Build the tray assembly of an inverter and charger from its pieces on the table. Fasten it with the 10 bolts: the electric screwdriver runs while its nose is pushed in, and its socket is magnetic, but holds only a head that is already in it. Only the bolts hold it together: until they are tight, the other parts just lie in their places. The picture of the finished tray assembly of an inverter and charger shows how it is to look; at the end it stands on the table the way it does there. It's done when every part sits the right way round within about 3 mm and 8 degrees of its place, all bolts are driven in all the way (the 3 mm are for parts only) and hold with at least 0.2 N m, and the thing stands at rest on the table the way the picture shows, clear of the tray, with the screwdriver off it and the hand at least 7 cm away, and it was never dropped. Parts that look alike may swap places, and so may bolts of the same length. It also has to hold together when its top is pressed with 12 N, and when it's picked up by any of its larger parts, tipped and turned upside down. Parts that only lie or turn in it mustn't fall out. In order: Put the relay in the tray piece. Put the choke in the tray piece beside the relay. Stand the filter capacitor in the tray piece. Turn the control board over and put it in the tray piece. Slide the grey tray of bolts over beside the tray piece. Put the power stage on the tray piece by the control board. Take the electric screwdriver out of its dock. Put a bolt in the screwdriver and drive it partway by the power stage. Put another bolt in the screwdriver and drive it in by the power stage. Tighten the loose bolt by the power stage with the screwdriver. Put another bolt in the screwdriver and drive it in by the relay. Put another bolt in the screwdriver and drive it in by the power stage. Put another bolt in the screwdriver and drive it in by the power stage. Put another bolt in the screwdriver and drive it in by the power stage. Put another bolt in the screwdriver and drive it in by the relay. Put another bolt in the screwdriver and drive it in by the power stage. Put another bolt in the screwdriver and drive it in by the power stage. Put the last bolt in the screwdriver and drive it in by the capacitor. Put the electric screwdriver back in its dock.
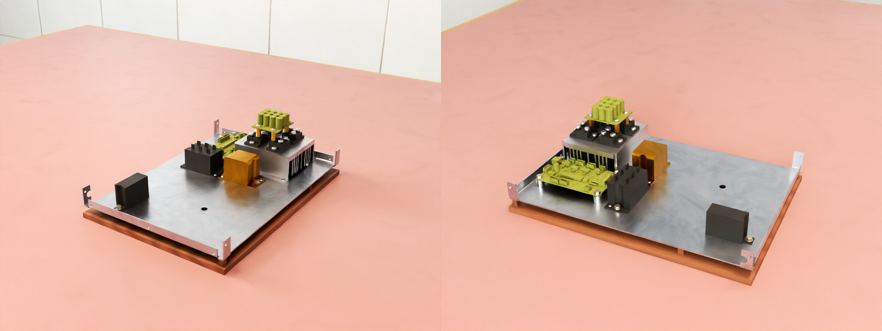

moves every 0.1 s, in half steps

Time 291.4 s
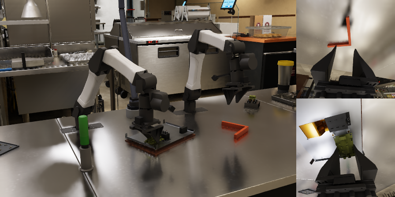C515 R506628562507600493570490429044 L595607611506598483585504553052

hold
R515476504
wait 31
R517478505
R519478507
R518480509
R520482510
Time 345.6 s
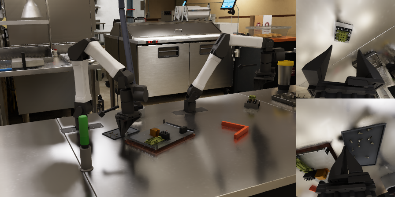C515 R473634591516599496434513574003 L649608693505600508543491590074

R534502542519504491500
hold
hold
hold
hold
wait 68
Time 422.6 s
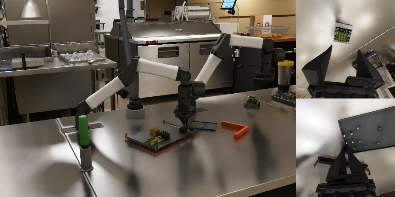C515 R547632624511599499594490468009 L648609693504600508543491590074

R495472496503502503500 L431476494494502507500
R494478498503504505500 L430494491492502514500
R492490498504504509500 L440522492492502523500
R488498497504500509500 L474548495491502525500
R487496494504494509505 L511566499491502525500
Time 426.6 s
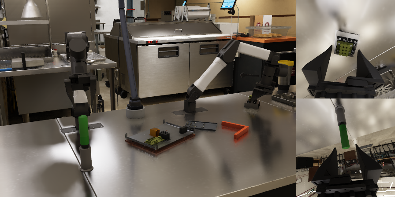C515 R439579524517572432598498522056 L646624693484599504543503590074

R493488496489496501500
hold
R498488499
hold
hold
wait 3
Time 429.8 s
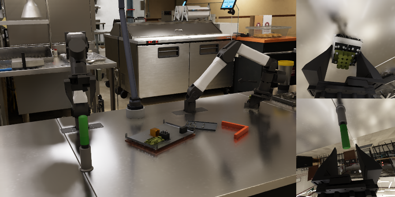C515 R438579524517571432597499522056 L644633694484599504544503590074

hold
hold
L509482513505502491485
hold
hold
hold
hold
hold
L507482512505502491490
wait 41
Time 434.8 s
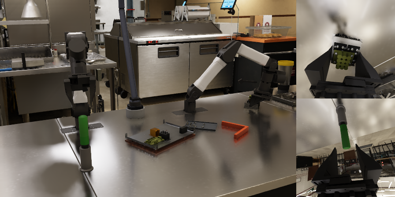C515 R438579524517571432597499522056 L644633694485599505544502590067

hold
L505478512
L502464509504502493500
L498450508
L496444505
L497438503504502493500
L496432499
L497430497504504495500
L501428498504506495500
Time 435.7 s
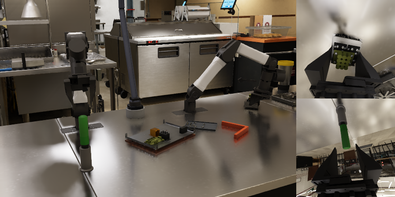C515 R438579524517571432597499522056 L644631693485599505544503590067

L505426497504512493500
L510424486505520491500
L515424467505532489500
L524422434506548485500
L528420404505560483500
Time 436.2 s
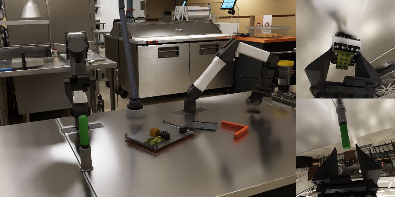C515 R438579524517571432597499522056 L646626689487599506552502585067

L529418377503570480500
L524416366501574480500
L515414361502576478500
L504416362501576480500
L496420362501576480500
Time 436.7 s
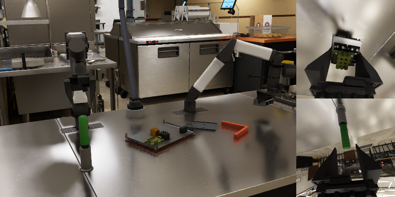C515 R438579524517571432597499522056 L650620663497600508583498556067

L492432363503574482500
L483462365505574489500
L476484367507574496500
L470488367509574496500
L465488368507574496500
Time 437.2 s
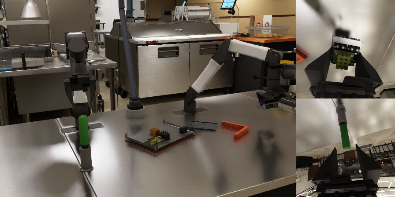C515 R438579524517571432597499522056 L645617635504600506599495515067

L456488372507572496500
L447490376509572496500
L437488379509570496500
L433488382508570494500
L425488386508570494500
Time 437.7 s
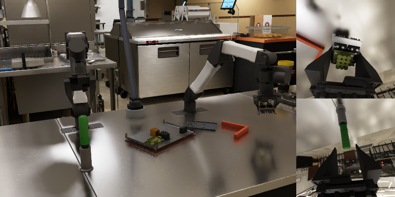C515 R438579524517571432597499522056 L633616609508600503596493473067

L420490391506570491500
L415488394506570491500
L410488397505570491500
L406486398505568491500
L401486400503568488500
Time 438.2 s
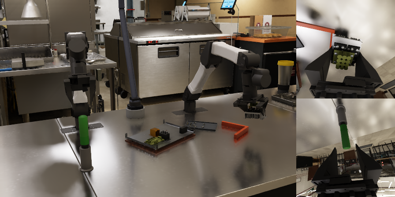C515 R438579524517571432597499522056 L613615588510599499577491437067

L395488405503566488500
L387488413503566488500
L381488420503566488500
L377486427503566488500
L373486434501566488500
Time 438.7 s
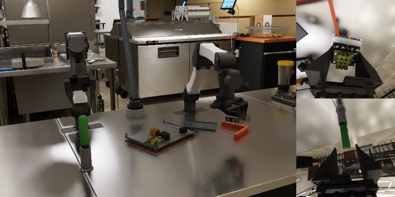C515 R438579524517571432597499522056 L589613572511599493547489412067

L369486442501564488500
L365484449501564488500
L362482452499562487500
L360482460499562487500
L357484469499562487500
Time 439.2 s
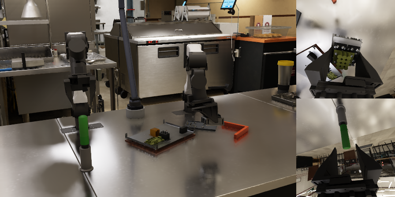C515 R438579524517571432597499522056 L561611563510599488511486402067

L358492480501562488500
L360498489504562486500
L362506496504560486500
L365512503504560486500
L365514509504560486500
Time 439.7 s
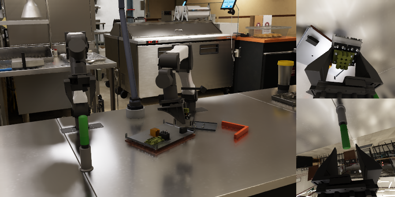C515 R438579524517571432597499522056 L532612562507599485475488404067

L366514513502560486500
L362516519502560486500
L364518527502558486500
L371520533502554486500
L385524535504548486500
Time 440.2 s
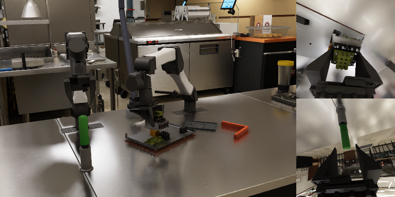C515 R438579524517571432597499522056 L505616568505599486444492418067

L406534533507540489500
L434542521510530492500
L469544506510518492500
L495544495510508494500
L508542492
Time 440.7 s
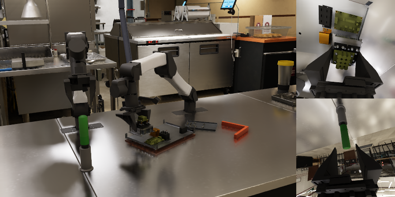C515 R438579524517571432597499522056 L492624573507599491430498428067

L510536492505502497500
L508524492
hold
L501514490
hold
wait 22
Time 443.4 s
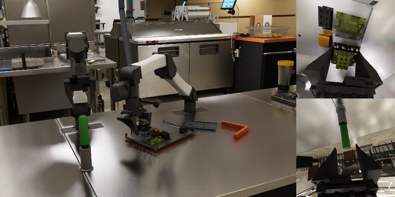C515 R438579524517571432597499522056 L493626573508599493430501428067

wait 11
L499514489498502501500
L499516487
L500520485
L504518486
L504516486
L506518487500502500500
